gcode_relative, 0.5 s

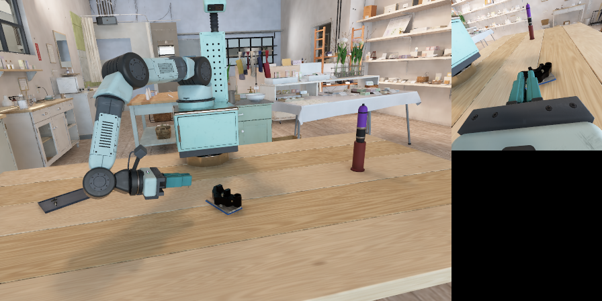R 429 -115 95, -25 95 -19, 97 25 0, 8. Camera 1149 -133 392, -94 18 -29, 20 98 -6

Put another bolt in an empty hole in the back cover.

G91 G1 X5.8 Y50.6 Z-15.5 A6.7 B2.1 C10.9 S5.4
